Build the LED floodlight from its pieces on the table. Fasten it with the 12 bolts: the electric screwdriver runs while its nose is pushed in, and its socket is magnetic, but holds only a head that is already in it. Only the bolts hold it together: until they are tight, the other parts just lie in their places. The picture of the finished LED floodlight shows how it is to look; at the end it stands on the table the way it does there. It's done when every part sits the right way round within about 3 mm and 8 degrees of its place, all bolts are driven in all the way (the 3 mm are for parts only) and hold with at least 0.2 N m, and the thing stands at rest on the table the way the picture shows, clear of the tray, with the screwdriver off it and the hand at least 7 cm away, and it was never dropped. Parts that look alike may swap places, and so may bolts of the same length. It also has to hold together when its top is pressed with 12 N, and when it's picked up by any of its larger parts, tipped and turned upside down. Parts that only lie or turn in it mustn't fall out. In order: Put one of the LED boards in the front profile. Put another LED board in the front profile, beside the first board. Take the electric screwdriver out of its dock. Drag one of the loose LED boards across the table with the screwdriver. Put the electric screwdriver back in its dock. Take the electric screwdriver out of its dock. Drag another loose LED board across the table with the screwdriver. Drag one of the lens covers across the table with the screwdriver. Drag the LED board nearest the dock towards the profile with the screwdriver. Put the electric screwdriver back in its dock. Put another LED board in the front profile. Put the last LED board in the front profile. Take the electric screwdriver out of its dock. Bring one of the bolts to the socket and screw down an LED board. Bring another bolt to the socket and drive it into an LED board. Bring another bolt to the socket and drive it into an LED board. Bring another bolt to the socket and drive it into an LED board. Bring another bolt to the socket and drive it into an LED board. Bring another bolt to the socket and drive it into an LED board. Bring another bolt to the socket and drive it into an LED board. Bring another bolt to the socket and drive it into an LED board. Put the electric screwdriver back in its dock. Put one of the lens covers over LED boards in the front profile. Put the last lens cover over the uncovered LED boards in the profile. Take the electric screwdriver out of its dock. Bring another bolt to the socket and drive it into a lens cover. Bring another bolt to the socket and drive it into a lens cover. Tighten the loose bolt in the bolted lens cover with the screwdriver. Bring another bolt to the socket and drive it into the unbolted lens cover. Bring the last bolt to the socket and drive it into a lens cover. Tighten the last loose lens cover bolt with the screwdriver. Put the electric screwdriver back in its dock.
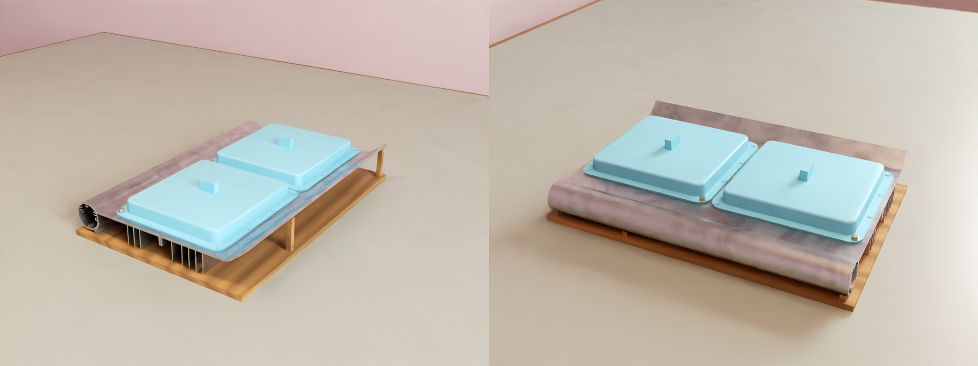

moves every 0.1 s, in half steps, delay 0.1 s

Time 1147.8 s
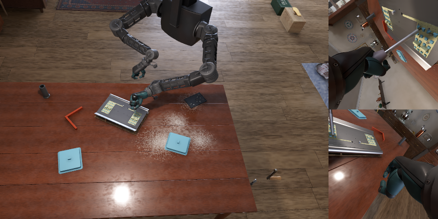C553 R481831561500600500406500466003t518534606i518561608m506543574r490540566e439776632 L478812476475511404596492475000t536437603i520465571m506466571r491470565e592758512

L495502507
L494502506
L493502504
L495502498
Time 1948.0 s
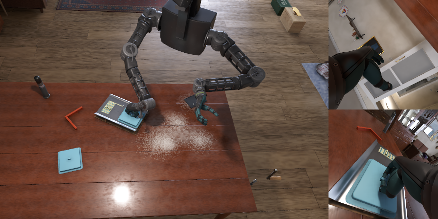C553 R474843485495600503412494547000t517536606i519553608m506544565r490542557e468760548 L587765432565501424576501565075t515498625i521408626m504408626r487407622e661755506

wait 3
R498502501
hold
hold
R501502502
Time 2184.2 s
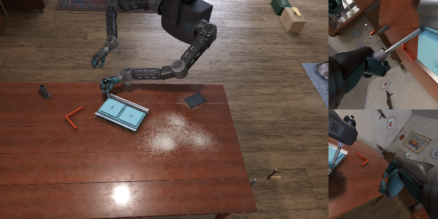C553 R406818568472591469440458432003t517534606i518560608m506543574r490540566e427764689 L426811507466507406594495465000t536439604i520466573m506467572r491470566e550774533

Lm500490485
hold
hold
hold
hold
hold
Lm499490485
hold
hold
hold
hold
hold
hold
Lm500490485
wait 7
Lm501490485
hold
hold
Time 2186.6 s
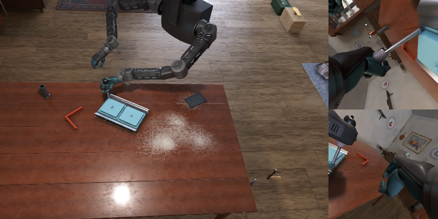C553 R406818568472591469440458432003t517534606i518560608m506543574r490540566e427764689 L426811507466507406594495465000t536439604i520466573m506467572r491470566e550774533

hold
hold
hold
Lm500490485r499489487
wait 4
Li501490484
hold
Lm499490485
Lr499489488
hold
hold
hold
L500500500
L504500503m500490485
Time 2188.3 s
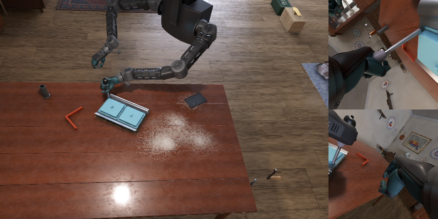C553 R406818568472591469440458432003t517534606i518560608m506543574r490540566e427764689 L426811507466507406594495465000t536439604i519466572m505467572r491470566e550774533

L505500504500500500500
Li502490485
L499502503
hold
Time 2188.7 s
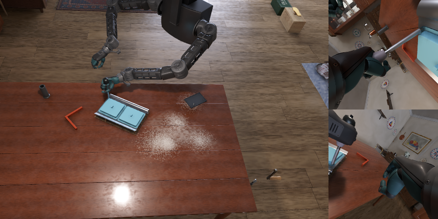C553 R406818568472591469440458432003t517534606i518560608m506543574r490540566e427764689 L426811508466507406594495465000t536439604i519466572m505467572r491470566e550774532

L496502502
L497502499
L496502497m501490485
L499502498
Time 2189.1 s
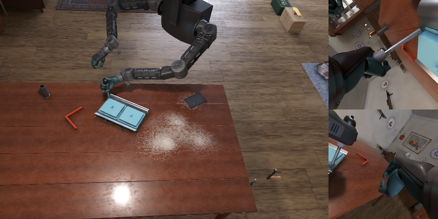C553 R406818568472591469440458432003t517534606i518560608m506543574r490540566e427764689 L426812507466507406594495465000t536439604i519466572m505467572r491470566e550774533

L501502497
L504502498
L506502499
L507500501
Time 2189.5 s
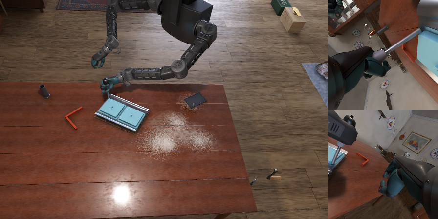C553 R406818568472591469440458432003t517534606i518560608m506543574r490540566e427764689 L426812507466508406594495465000t536439604i520466572m506467572r491470566e550774533

hold
L502500504m500490485
L500500504
L497502504i501490485
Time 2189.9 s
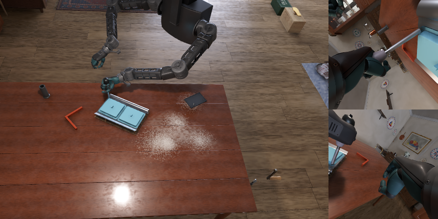C553 R406818568472591469440458432003t517534606i518560608m506543574r490540566e427764689 L427811508466507406594495465000t536439604i520466573m506467572r491470566e550774532

L495502503
L494502501
L495500498
L498500496m500490485
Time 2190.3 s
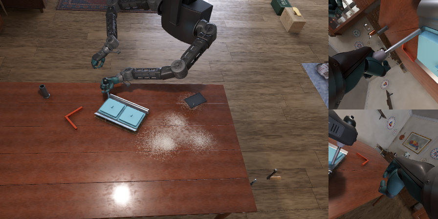C553 R406818568472591469440458432003t517534606i518560608m506543574r490540566e427764689 L426812508466507406594494465000t536439604i519466572m506467572r491470566e550774533

L500500496
L504500495r499489489
L507500496
L506500499
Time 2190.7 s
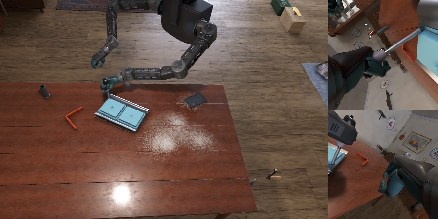C553 R406818568472591469440458432003t517534606i518560608m506543574r490540566e427764689 L426812507466508406594495465000t536439604i519466573m506467572r491470566e550774532

L505500502i502490485
L502500504
L497500504
L495500503
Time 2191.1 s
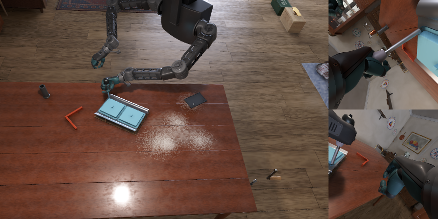C553 R406818568472591469440458432003t517534606i518560608m506543574r490540566e427764689 L427811507466507406594495465000t536439604i520466573m506467572r491470566e551775532

hold
hold
hold
hold
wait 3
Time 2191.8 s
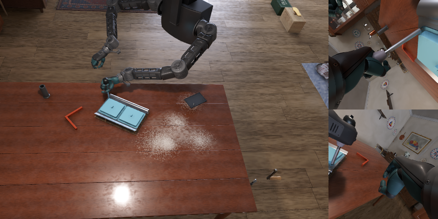C553 R406818568472591469440458432003t517534606i518560608m506543574r490540566e427764689 L426811507466507406594495465000t536439604i520466573m505467572r491470566e550774533

hold
hold
Lr500489488
hold
hold
Lr499489488
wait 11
Lm499490485
hold
hold
hold
Lm500490485
Li501490484
hold
Lr499489488
hold
hold
hold
hold
Lm501490485
hold
hold
Li502490484
hold
L502502499
L504502498
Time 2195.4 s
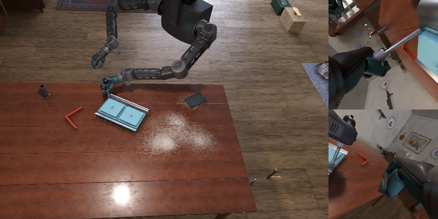C553 R406818568472591469440458432003t517534606i518560608m506543574r490540566e427764689 L426811507466507406594495465000t536439604i519466573m506467572r491470566e550774533

L506502499m500490485
L505502502
L502504504
L498504505
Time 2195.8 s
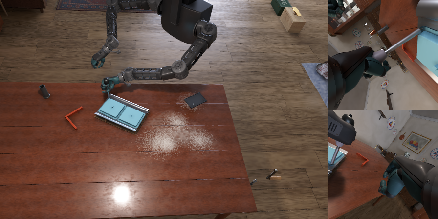C553 R406818568472591469440458432003t517534606i518560608m506543574r490540566e427764689 L427811507466507406594495465000t536439604i519466573m506467572r491470566e551775532

L496504505
L495504503
L494502501
L495502498i502490485
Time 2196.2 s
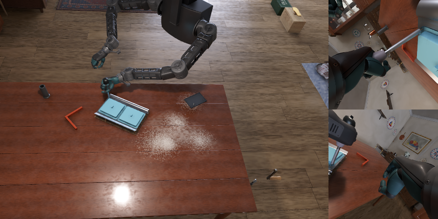C553 R406818568472591469440458432003t517534606i518560608m506543574r490540566e427764689 L426812507466507406594494465000t536439604i519466572m506467572r491470566e550775533

L498502496
L503502496
L505500497
L507500496
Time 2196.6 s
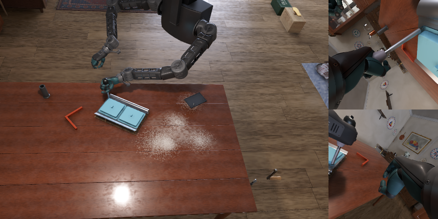C553 R406818568472591469440458432003t517534606i518560608m506543574r490540566e427764689 L426812507466508406594495465000t536439604i520466572m506467572r491470566e550775533

L508500498
L506502503
L504502507
L499502507m499490485
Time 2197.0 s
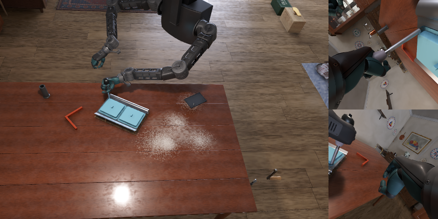C553 R406818568472591468440458432003t517534606i518560608m506543574r490540566e427764689 L427811507466507406594495465000t536439604i520466573m506467572r491470566e551775532

L497502506
L494502506
L493502504
L493502499m500490485
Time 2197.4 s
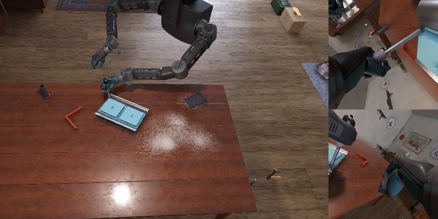C553 R406818568472591469440458432003t517534606i518560608m506543574r490540566e427764689 L426812508466507406594494465000t536439604i520466573m505467572r491470566e550775533

L495502496
L502500495e497496499
L505500493
L506500494
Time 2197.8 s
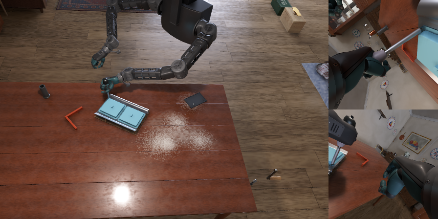C553 R406818568472591469440458432003t517534606i518560608m506543574r490540566e427763689 L426812507466508406594495465000t536439604i520466573m505467572r491470566e550774533

L508502498m500490485
L504502503
L498502505
hold
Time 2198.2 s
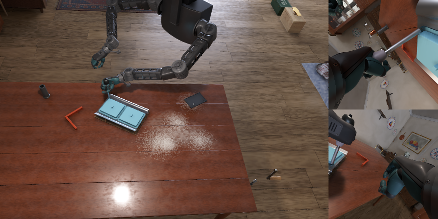C553 R406818568472591469440458432003t517534606i518560608m506543574r490540566e427763689 L427812507466508406594495465000t536439604i520466573m505467572r491470566e551774532

hold
hold
Li501490485
Lm501490485
hold
hold
hold
hold
Lm500490485
hold
hold
hold
hold
hold
hold
Li502490484
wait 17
Lm499490485
Lr499488489
hold
Lm500490485
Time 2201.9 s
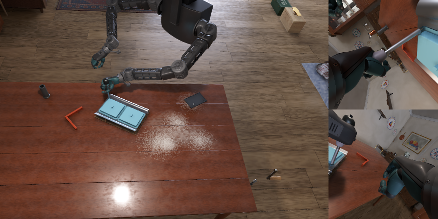C553 R406818568472591469440458432003t517534606i518560608m506543574r490540566e427763689 L426812507466507406594495465000t536439604i519466573m505467572r491470566e550774532

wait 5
L498500501
L498498501
L498498501
Lm501490485r500489488
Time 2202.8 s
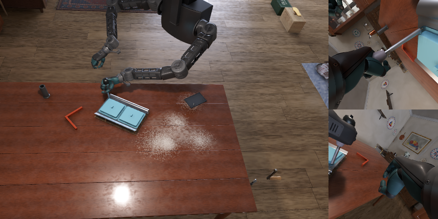C553 R406818568472591469440458432003t517534606i518560608m506543574r490540566e427763689 L426811507466507406594495465000t536439604i519466573m505467572r491470566e550774533

L496498500
hold
L496500500
hold
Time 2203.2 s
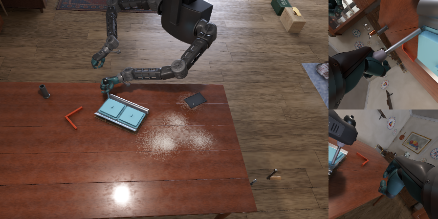C553 R406818568472591469440458432003t517534606i518560608m506543574r490540566e427763689 L426811507466507406594495465000t536439604i520466573m506467572r492470566e550774533

Lm500490485r499489488
L497498499
hold
hold
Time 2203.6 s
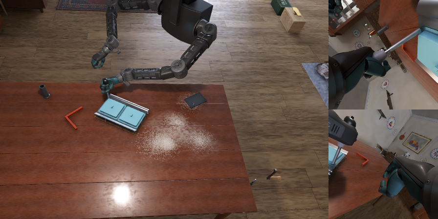C553 R406818568472591469440458432003t517534606i518560608m506543574r490540566e427763689 L425812507466507406594495465000t536439604i520466573m506467572r491470566e549774533

L497498499
L497500499
hold
L500502500
